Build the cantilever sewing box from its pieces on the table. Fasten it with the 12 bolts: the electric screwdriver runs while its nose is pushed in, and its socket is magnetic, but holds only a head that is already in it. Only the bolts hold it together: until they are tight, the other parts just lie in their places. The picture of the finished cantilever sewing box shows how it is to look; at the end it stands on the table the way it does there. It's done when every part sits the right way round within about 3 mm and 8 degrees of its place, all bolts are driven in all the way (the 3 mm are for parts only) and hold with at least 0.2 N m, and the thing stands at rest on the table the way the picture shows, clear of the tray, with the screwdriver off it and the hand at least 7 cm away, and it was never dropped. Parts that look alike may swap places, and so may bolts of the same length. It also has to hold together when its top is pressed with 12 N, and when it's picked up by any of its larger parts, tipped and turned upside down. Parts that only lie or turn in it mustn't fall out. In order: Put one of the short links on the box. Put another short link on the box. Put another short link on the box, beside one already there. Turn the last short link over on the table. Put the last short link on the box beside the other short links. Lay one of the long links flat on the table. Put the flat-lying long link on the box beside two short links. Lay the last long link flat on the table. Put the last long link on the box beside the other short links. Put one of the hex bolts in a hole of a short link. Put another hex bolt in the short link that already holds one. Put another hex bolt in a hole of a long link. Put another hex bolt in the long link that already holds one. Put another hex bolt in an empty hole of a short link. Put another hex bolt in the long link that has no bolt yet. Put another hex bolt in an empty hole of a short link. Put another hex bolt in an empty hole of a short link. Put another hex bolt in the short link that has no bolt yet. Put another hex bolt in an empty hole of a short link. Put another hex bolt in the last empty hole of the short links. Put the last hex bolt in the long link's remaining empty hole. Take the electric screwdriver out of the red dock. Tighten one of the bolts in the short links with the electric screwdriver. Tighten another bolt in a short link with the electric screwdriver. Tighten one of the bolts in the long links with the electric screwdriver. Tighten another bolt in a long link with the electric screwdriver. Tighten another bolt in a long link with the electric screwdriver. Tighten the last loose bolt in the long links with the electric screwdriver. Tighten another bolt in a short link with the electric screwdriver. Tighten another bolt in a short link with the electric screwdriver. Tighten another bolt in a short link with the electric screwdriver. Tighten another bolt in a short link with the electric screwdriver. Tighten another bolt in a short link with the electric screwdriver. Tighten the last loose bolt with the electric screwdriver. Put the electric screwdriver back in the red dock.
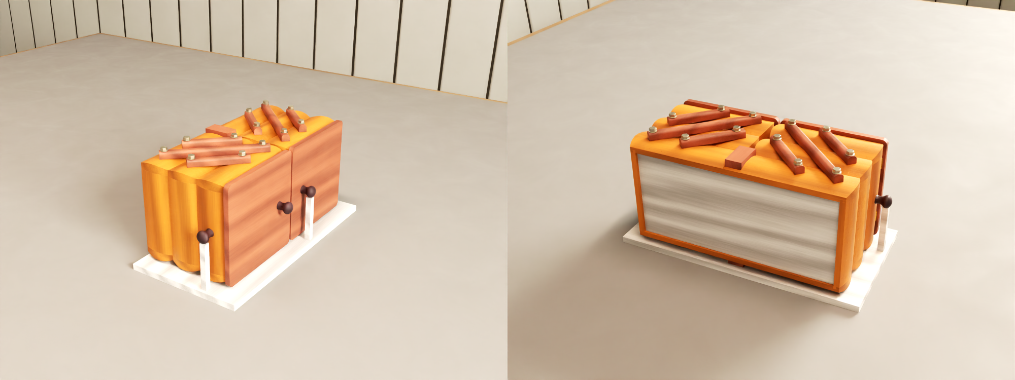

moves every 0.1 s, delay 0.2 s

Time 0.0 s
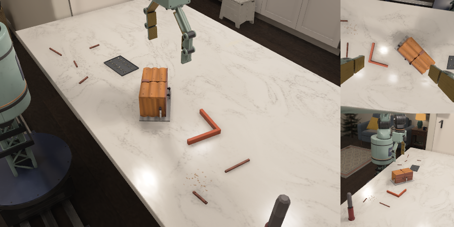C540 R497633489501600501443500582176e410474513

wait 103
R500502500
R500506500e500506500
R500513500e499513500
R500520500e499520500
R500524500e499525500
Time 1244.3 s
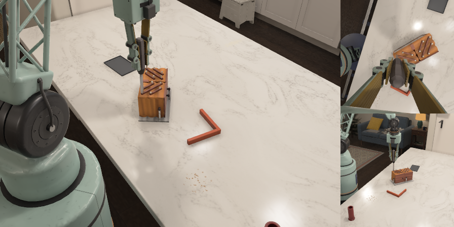C540 R474643489499600503565498576028e449459432

hold
hold
hold
hold
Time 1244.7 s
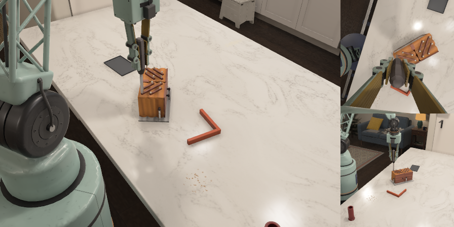C540 R474643489499600503565498576028e449459432

hold
hold
hold
hold
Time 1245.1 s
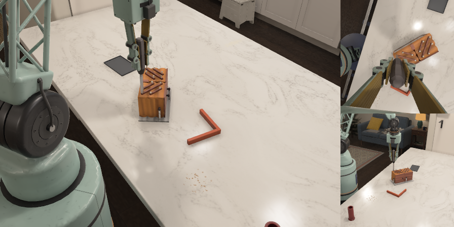C540 R474643489500600503565498576028e449459432

hold
hold
hold
hold
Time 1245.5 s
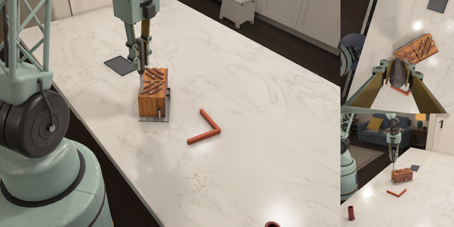C540 R474643489500600503565498576028e449459432

hold
hold
hold
hold
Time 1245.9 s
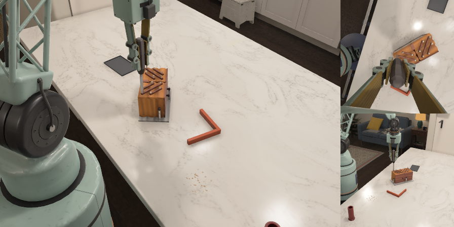C540 R474643489500600503565498576028e449459432

hold
hold
hold
hold
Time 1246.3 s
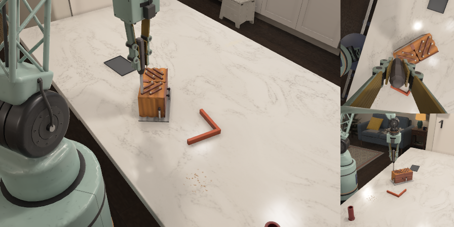C540 R474643489500600503565498576028e449459432

hold
hold
hold
hold
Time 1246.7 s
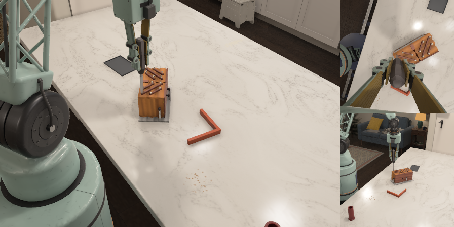C540 R474643489500600503565498576028e449459432

hold
hold
hold
hold
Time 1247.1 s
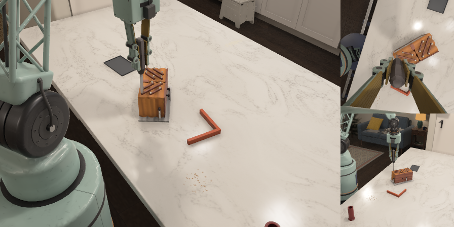C540 R474643489500600503565498576028e449459432

hold
hold
hold
hold
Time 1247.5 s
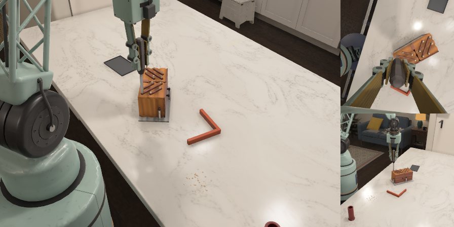C540 R474643489500600503565498576028e449459432

hold
hold
hold
hold
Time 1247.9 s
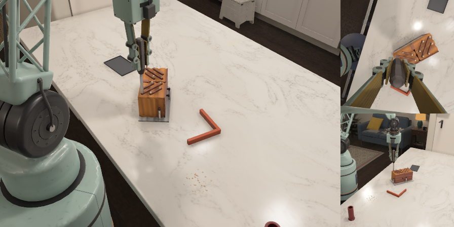C540 R474643489500600503565498576028e449459432

hold
hold
R500502500
R500500500500499500500
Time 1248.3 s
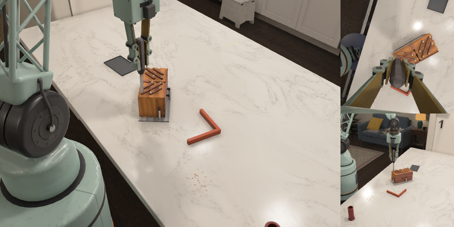C540 R474643489500600503565498576028e449459432

R500499500500497500500
R500499500500497500500
R500499500500497500500
R500498500
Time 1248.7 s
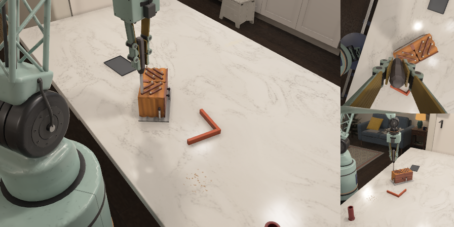C540 R474642489500600503564498577028e448458431

R500497500
R500496500
R500495500
R500496500
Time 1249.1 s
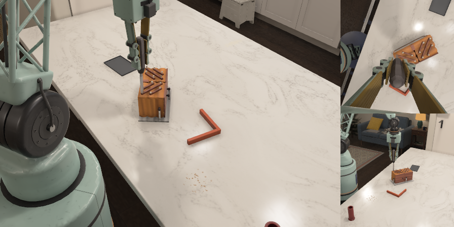C540 R474642489500600503562498579028e448458431

R500497500
hold
hold
hold
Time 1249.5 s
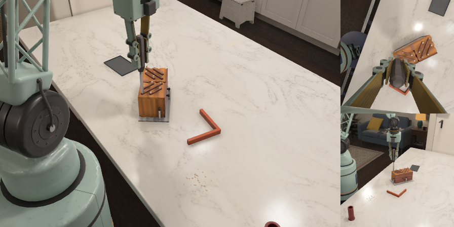C540 R474641489500600503562498579028e448458430

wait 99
R500498501
R501497502
R505495506
R510496514
R515497522499500500500
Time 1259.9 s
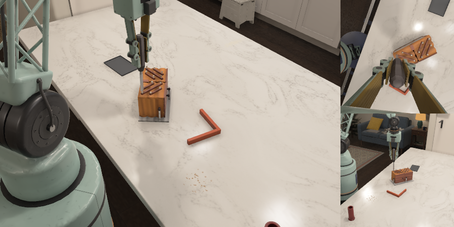C540 R474640490500600503562498579028e448458430

R519499528499500499500
R520499529
R519499529500500498500
R517499525
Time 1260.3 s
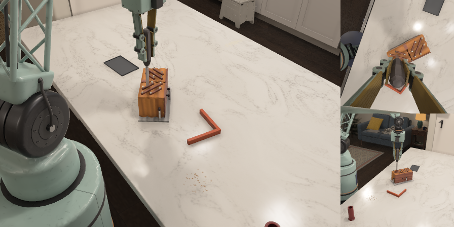C540 R481639499499600501561500579028e452461437

R513499519
R508499510
R503499504
R501499501501500499500
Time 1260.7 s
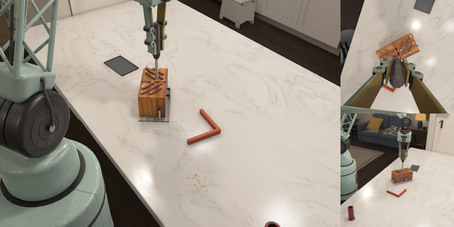C540 R487639508500600500561500579028e455464442

hold
hold
hold
hold
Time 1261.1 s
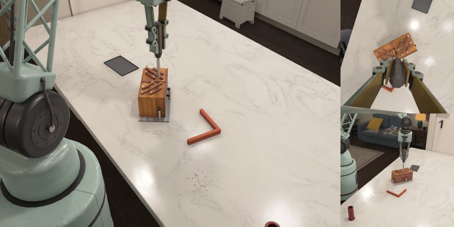C540 R487639509501600501561499579028e455464442

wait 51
R500499502
R503499506
R505500510
R505501512
R503501510
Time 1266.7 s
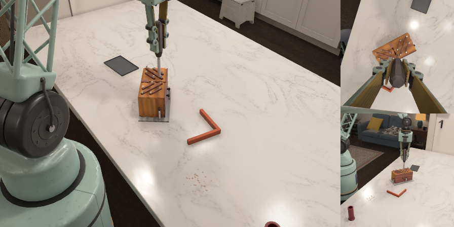C540 R488639511501600501561499579028e455464443

R502500506
hold
R500501500
hold
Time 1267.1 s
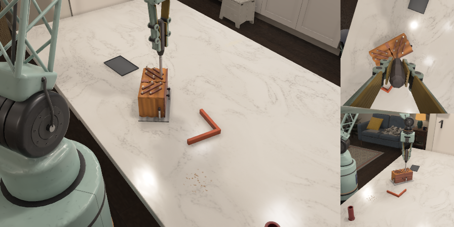C540 R489640515501600501561499579028e456466446

R500502499500498500500
R500501499500492500500
R500501499500481500500
R500501499500471500500
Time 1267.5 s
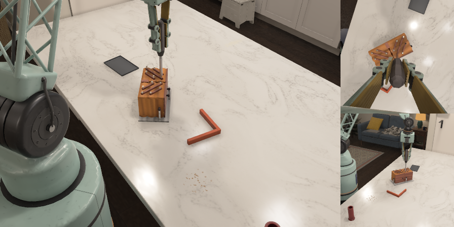C540 R489640515501600501557498582028e456466447

R501501498500465500500
R501500499500463500500
R500500499500461500500
R500500500500460500500
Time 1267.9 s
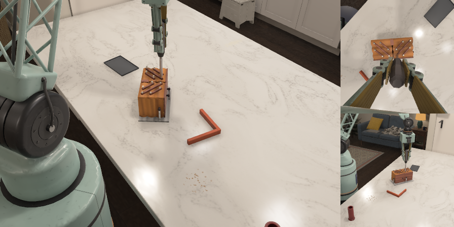C540 R490641514501600502512498599028e457466447

R500500500500459500500
R500500500500460500500
R500500499500466500500
R500500499501474500500
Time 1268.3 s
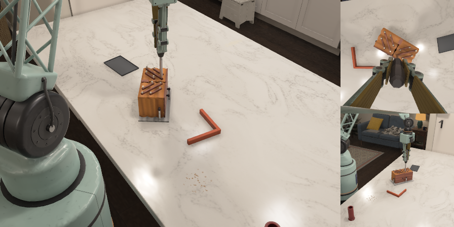C540 R490641514500600501453499588028e457466447

R500500500500485500500
hold
hold
hold
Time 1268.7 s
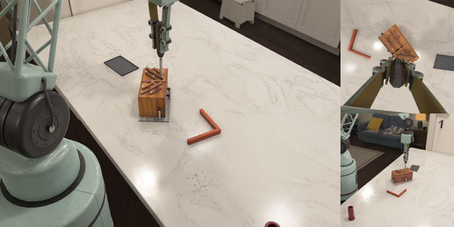C540 R490641514500600502433499574028e457466446

hold
hold
hold
hold
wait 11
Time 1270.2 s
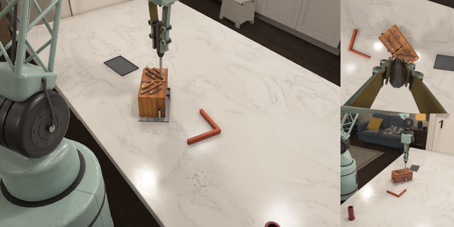C540 R490641514500600502433499574028e457466447

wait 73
R500501500
hold
R501502500
hold
R501503500
R500504500
R500504500
R500504500
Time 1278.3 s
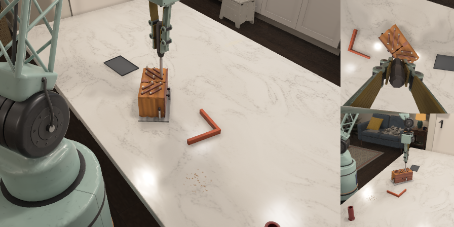C540 R490641514500600502433499574028e457466447

hold
R501504500
hold
R500504500
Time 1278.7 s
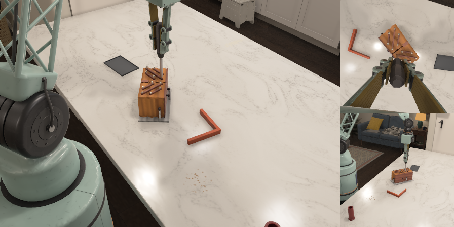C540 R490642514500600502433499574028e458466447

hold
R500504500
hold
hold
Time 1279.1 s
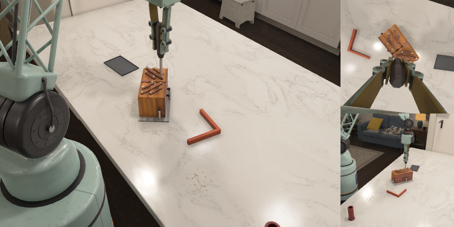C540 R490642514500600502433499574028e457466448

hold
hold
hold
hold
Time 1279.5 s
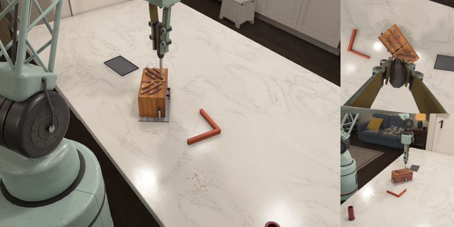C540 R490642514500600502433499574028e458466448

hold
hold
hold
hold
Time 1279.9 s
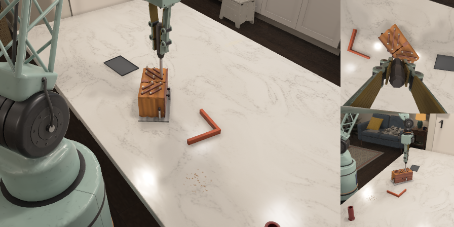C540 R490642514500600502433499574028e458466448

hold
hold
hold
hold
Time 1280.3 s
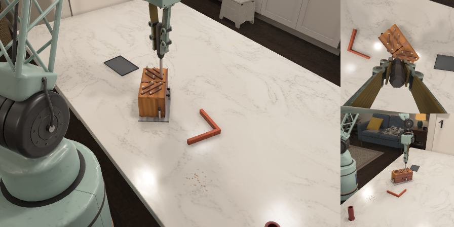C540 R490642514500600502433499574028e458466448

hold
hold
hold
hold
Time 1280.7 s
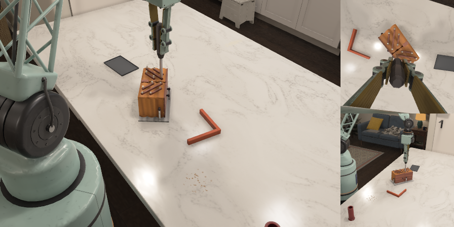C540 R490642514500600502433499574028e458466448

hold
hold
hold
hold
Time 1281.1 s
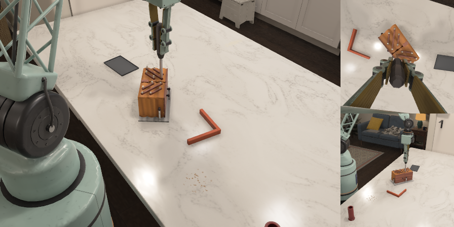C540 R490642514500600502433499574028e458467448

hold
hold
hold
hold
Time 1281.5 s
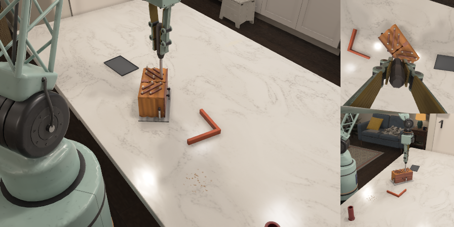C540 R490642514500600502433499574028e458467448

hold
hold
hold
hold
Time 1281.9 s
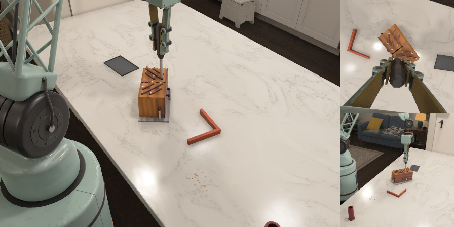C540 R490642514500600502433499574028e458467448

hold
hold
hold
hold
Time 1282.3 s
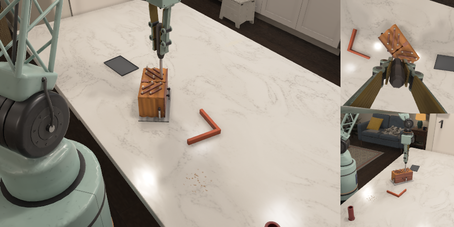C540 R490643514500600502433499574028e458467448

hold
hold
hold
hold
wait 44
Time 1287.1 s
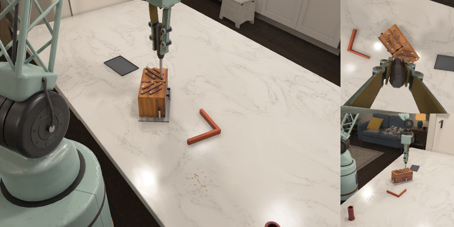C540 R490643514500600502433499574028e458467448

hold
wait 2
R500503500
hold
R500503500
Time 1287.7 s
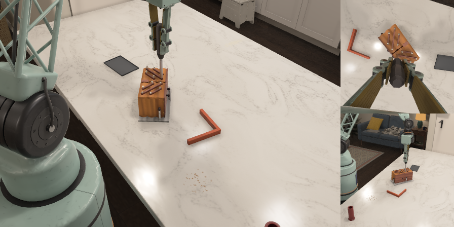C540 R490643514500600502433499574028e458467448

hold
hold
R500503500
hold
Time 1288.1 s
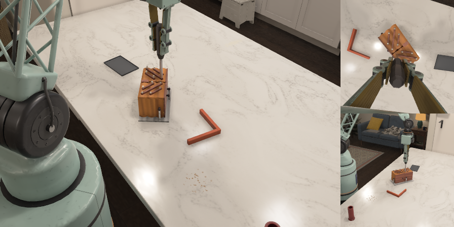C540 R490643514500600502432499574028e458467448

hold
R500503500
hold
hold
